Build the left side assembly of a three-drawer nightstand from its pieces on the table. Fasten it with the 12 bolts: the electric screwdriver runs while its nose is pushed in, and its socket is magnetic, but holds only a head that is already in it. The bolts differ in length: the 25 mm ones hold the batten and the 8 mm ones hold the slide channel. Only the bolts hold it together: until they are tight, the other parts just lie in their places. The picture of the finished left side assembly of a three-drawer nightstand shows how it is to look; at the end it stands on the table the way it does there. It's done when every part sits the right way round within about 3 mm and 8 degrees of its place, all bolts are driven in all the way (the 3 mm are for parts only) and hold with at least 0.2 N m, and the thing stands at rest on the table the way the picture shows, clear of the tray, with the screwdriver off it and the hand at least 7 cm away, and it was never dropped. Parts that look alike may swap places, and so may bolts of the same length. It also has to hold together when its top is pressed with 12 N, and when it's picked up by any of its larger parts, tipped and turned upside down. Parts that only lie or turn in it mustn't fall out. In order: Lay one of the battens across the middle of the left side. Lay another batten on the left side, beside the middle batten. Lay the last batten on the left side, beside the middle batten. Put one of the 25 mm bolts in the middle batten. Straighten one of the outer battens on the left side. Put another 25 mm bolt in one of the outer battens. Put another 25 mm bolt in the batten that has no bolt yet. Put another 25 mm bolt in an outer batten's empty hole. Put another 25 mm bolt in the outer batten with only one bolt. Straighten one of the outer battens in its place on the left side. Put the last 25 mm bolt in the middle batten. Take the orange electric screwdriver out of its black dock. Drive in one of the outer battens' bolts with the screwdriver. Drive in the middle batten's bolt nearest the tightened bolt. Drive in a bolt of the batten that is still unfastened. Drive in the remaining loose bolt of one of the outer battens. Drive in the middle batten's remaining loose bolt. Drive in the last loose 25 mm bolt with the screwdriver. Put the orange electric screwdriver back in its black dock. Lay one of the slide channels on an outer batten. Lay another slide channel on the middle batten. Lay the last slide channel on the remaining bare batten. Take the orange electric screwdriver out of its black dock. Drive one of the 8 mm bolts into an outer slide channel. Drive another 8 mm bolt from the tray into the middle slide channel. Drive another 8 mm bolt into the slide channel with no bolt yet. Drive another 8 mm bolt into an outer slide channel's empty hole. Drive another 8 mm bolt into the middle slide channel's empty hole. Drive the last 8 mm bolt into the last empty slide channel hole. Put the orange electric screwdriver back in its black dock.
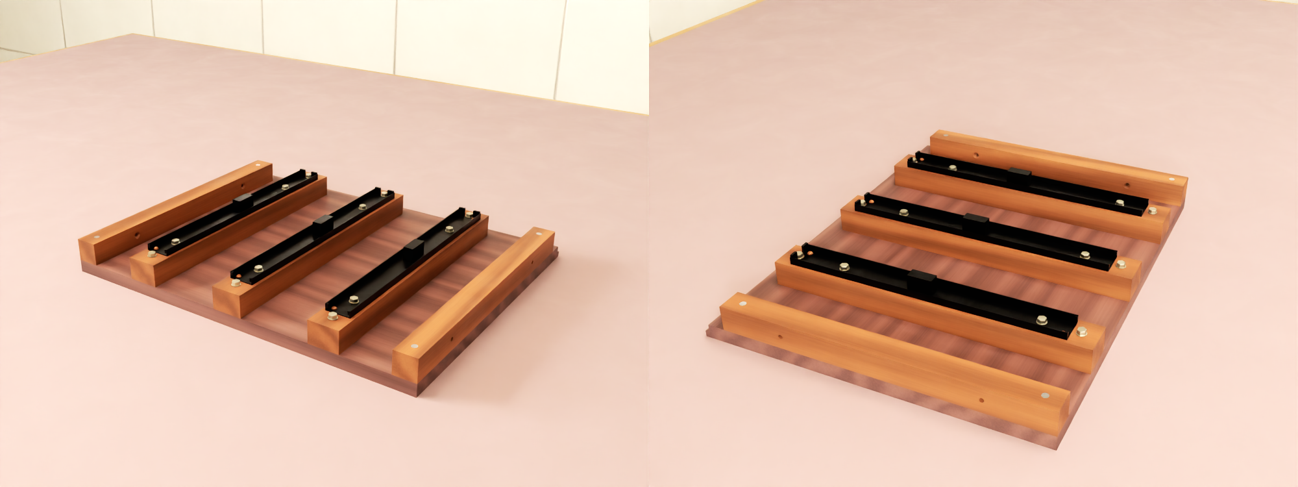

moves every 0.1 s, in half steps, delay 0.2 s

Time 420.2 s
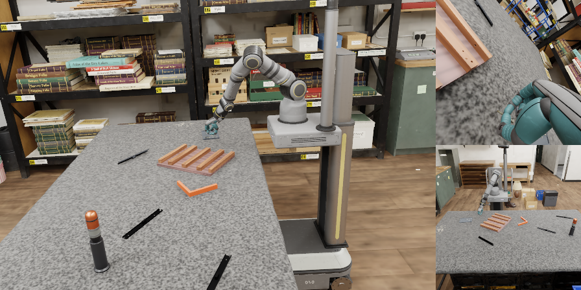C522 R480670726504600506413500550000t515533590i516544591m506537558e533562677

R506564515487500508500
R503558508
R502540504
R500522500
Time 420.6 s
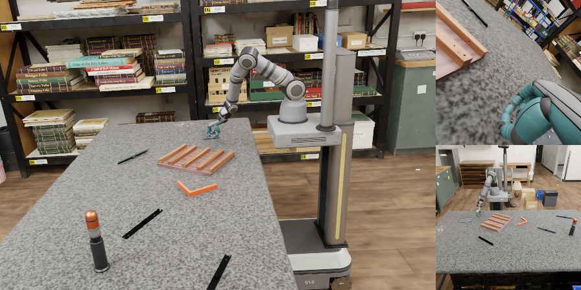C522 R481678731496600492413500550000t515533591i516544592m506537558e528566688

R500510500
hold
hold
hold
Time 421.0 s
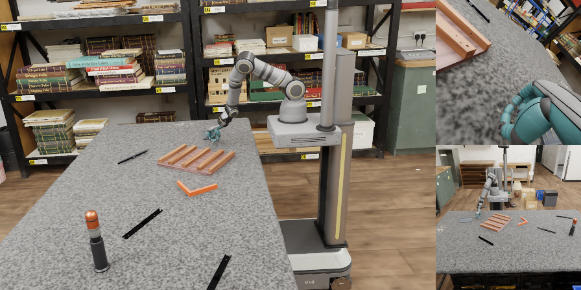C522 R481683731495599491413500550000t515533591i516544592m506537558e526570689

hold
R500500500
R500502500
R500504498
R498508498
R498512498t500502499
R500512498
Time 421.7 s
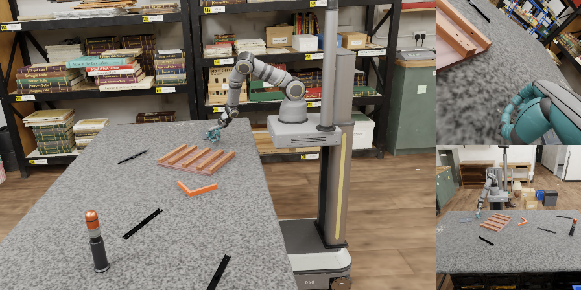C522 R481683731495599491413500550000t515533591i516544592m506537558e525570689

R500512500
R500510500
R500510502
hold
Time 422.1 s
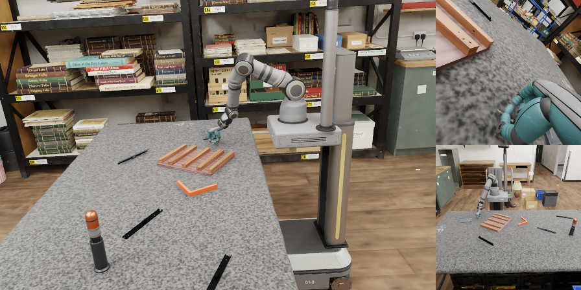C522 R481685731495599491413500550000t515533591i516544592m506537558e525572688

R500506500
R500506500
R500506500
R500508500
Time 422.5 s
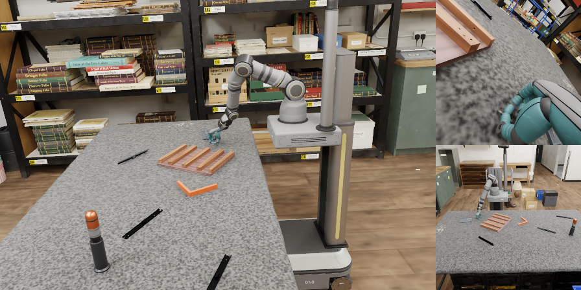C522 R481686731495599491413500550000t515533591i516544592m506537558e524573688

R500500500
hold
hold
hold
hold
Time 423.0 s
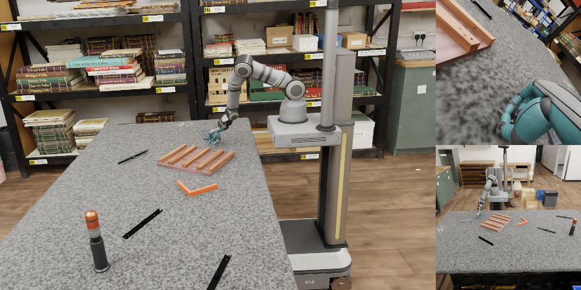C522 R481687731495599491413500550000t515533590i516544591m506537558e524573688

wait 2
Rt500501500i500499500
Rt500500499i500499500
Rt500499500i500501500
Rt500498500i500502500
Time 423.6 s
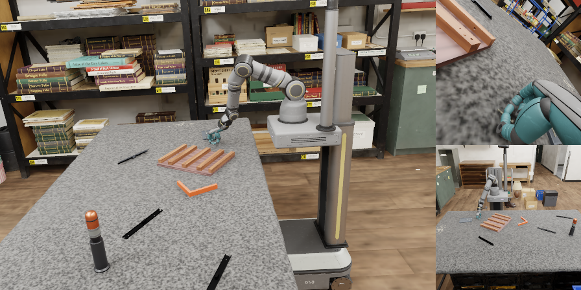C522 R481687731495599491413500550000t515533590i516544591m506537558e524573688

Rt500497500i500503500
Rt500496500i499504500
Ri499505500m500500502
Rm500499503
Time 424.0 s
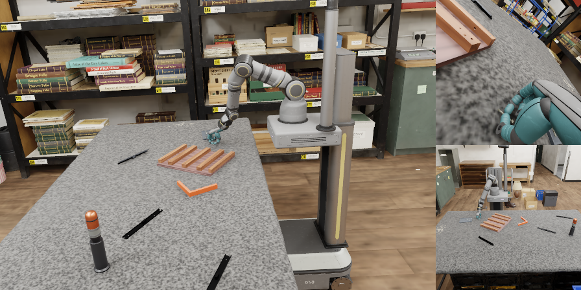C522 R481687731495599491413500550000t515531590i516545591m506537558e524573688

hold
Rm500500502
hold
Rm500501502
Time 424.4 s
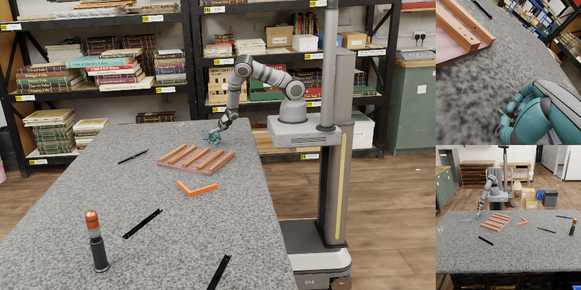C522 R481687731495599491413500550002t515528590i515550592m506536561e524573688

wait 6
R500496500
R500494502
R500488504
R503484510
R508480517
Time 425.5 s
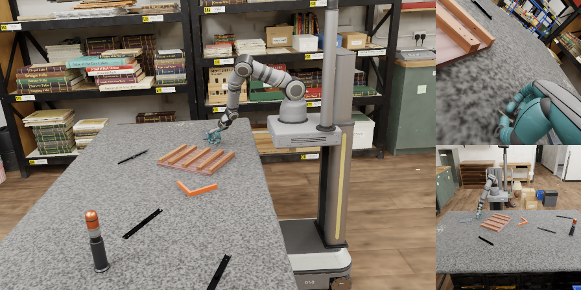C522 R481686731495599491413500550003t515528590i515550592m506537563e524573688

R513480525
R515484526
R515488524
R512494517
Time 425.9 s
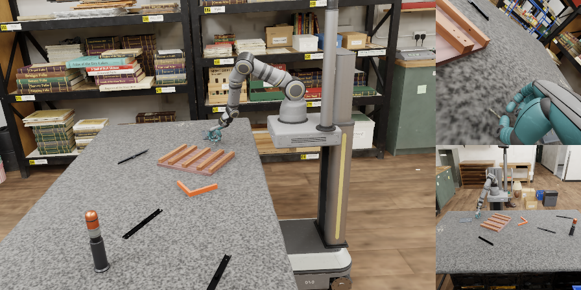C522 R482683733495599491413500550003t515528590i515550592m506537563e525571690

hold
R502498504502500500500
hold
hold
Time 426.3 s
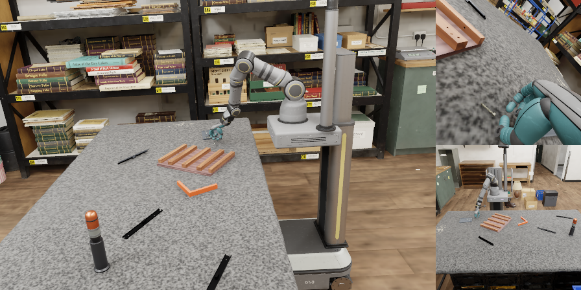C522 R484682736495599491413500550003t515528590i515550592m506537563e526570692

hold
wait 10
R498500498500502500500
R498502496
R497504492
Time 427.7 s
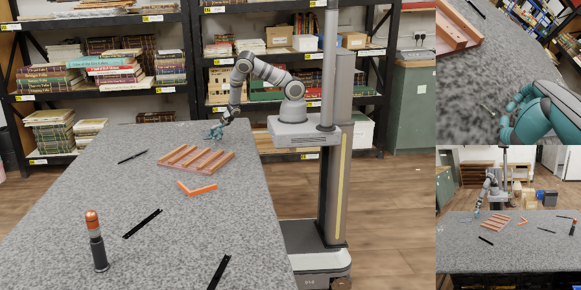C522 R484682736495600492413500550003t515528590i515550592m506537563e526570692

R497506490498504500500
R497506488
R495506489498506500500
R494506487
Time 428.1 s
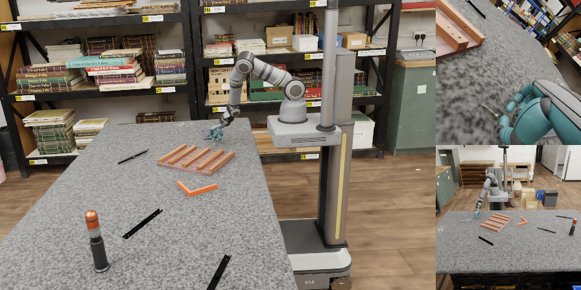C522 R484683735495600492414500551003t515528590i515550592m506537563e526570691

R492506487500504500500
R494508487500504500500
R495508489
R497510492
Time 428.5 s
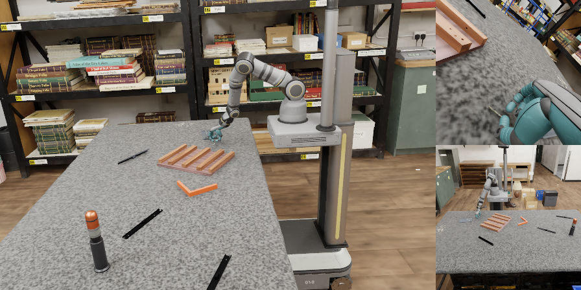C522 R483684733495599491415500553003t515528590i515550592m506537563e525571690

R497510494500502500500
R498510498
R498508500
R498506500
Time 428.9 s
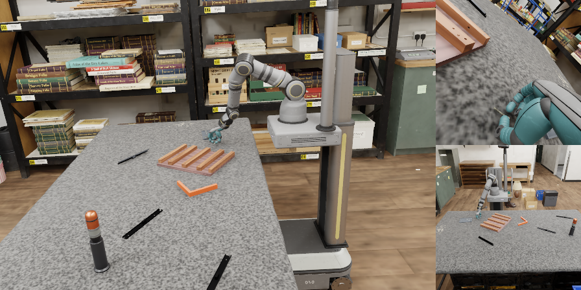C522 R482685731494599491416500555003t515528590i515550592m506537563e525572688

R500506502
R500504500
R500504500
R500504500
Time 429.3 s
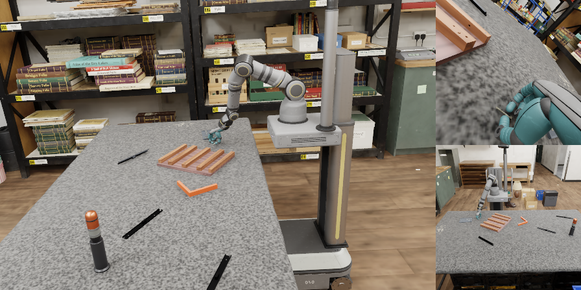C522 R482687731494599491416500555003t515528590i515550592m506537563e524573688

R500504500
R500506502
R500500500
hold
Rt499500501i500500501
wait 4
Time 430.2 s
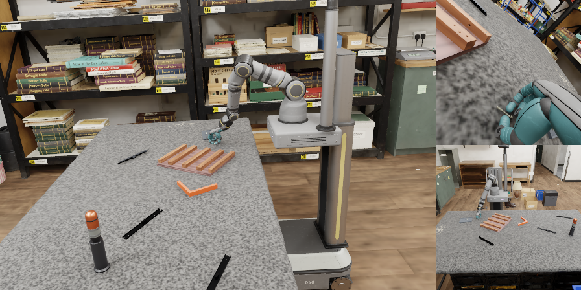C522 R482687731494599491416500555002t514529590i515550592m506537563e524573688

Rt500502500i500497500
Rt500504500i500495500
Rt500504500
Rt500504500i500495500
Rt500503500i500496500
Rt500499500i500499500
Rt500501499i500499499m500500499
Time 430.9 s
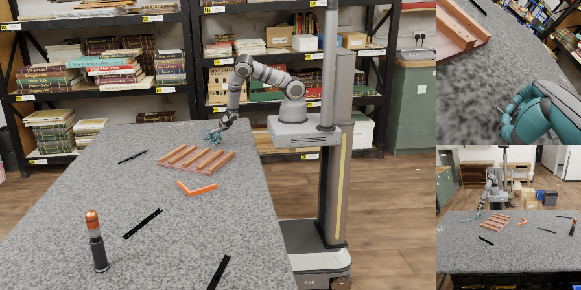C522 R482687731494599491416500555000t514533590i516545592m506537563e524573688

R500502502m500500497
Ri500498499
Rm500500497
hold
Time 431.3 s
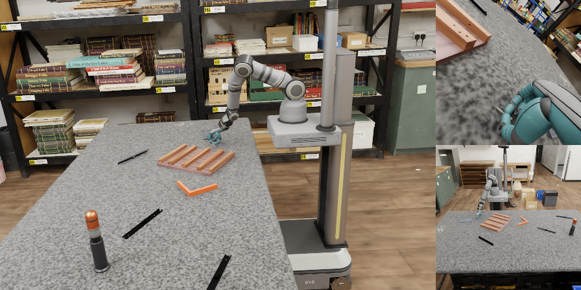C522 R482687731494599491416500555000t514533590i516545591m506537561e524573688

Re504492520
hold
hold
hold
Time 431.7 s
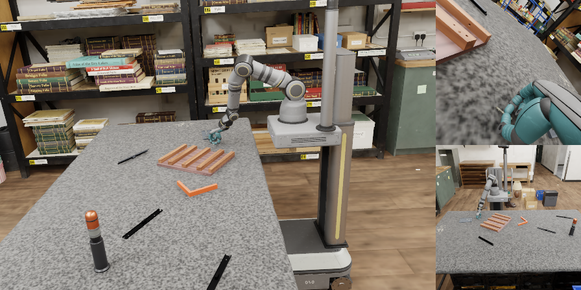C522 R482687731494599491416500555000t515533590i516544591m506537559e524573688

hold
hold
Rm500500499
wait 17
R500500500
R500498500
R500492500
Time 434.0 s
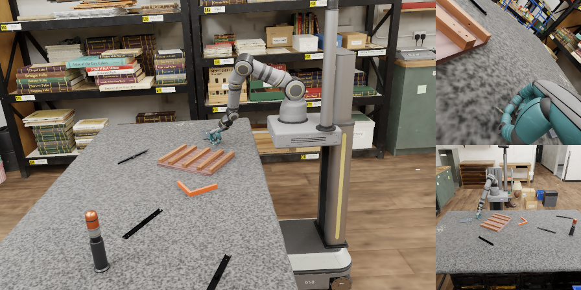C522 R482687731494599491416500555000t514533590i516544591m506537558e524572690

R500484500
R500470500t501502499
R500452500
R498436504502500498500
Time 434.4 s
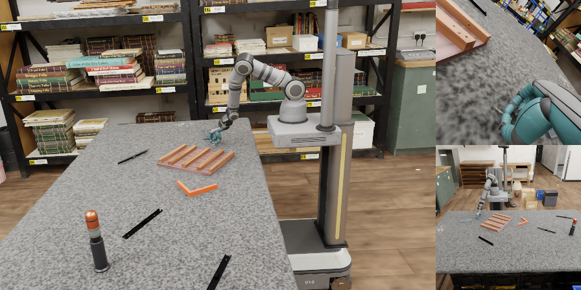C522 R482686731494599491416500555000t514533590i516544591m506537558e525571690

R497424508505500495500
R494428521513500490500
R490438531520498486500
R487458546528498481500
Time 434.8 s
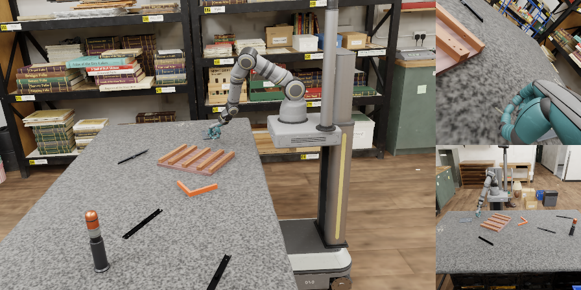C522 R482678732495600492416500555000t515533590i516544591m506537558e530564691

R484476554535496476500
R483488564539498473500
R482494569543498473500
R482496569543498473500
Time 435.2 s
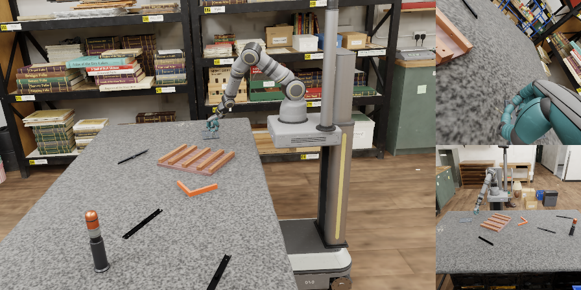C522 R481670738504600505416501554000t515533590i516544591m506537558e533560688

R482496567545496473500
R481498565545496475500
R481498565545496475500
R483500564545496475500
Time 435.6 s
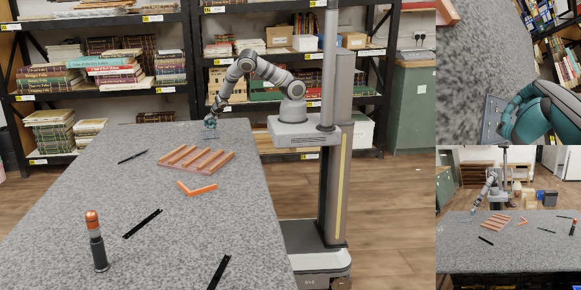C522 R479669749519594528415501553000t515533590i516544591m506537558e527568682

R483500564545496475500
R485500560543496475500
R486500556540498477500
R487502546532498482500
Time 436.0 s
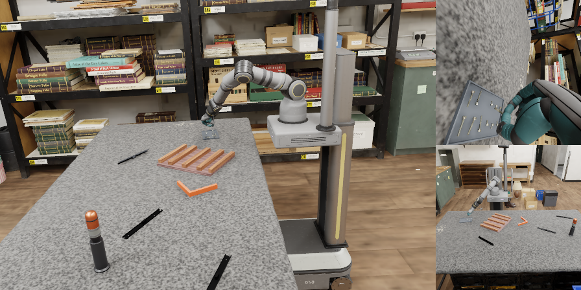C522 R476668760530582549414501551000t515533590i516544591m506537558e522580676

R490502535525498487500
R495502523
hold
R498500504504500500500
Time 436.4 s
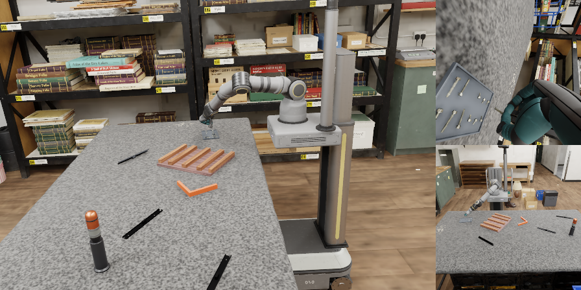C522 R474668768538567564414501551000t515533590i516544591m506537558e519591674

R500500502502500500500
hold
hold
Rt499501499
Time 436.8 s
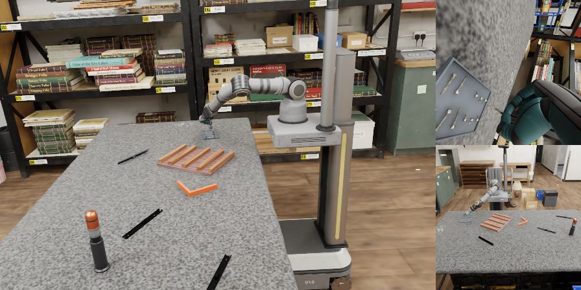C522 R474668769539564566414500550000t515533590i516544591m506537558e519594674

B500501500
B500507500
Rt500501500 B500519500
B500533500
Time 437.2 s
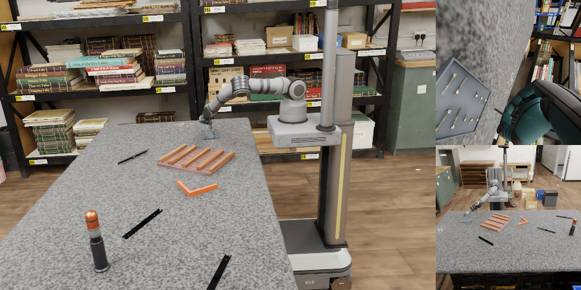C522 R474668769539564566414500550000t514533590i516544591m506537558e519594674

B500544500
B500553500
B500561500
B500566499
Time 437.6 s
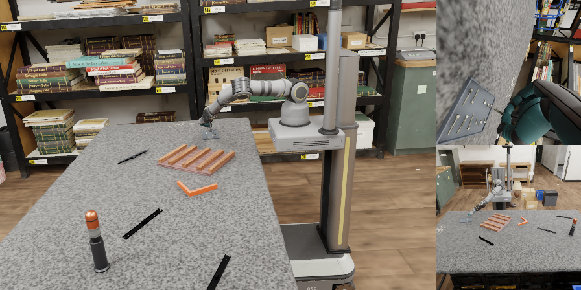C522 R474668755539564566414500550000t514533590i516544591m506537558e519594662

B500567499
B499565500
B499561500
B500555500
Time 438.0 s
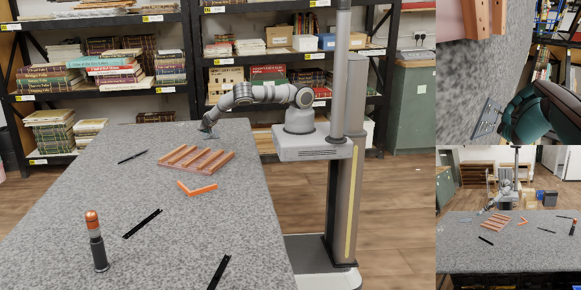C522 R474668728539564566414500550000t514533590i516544592m506537558e518594636

B500546500
B500534500
B500521500
B500509500
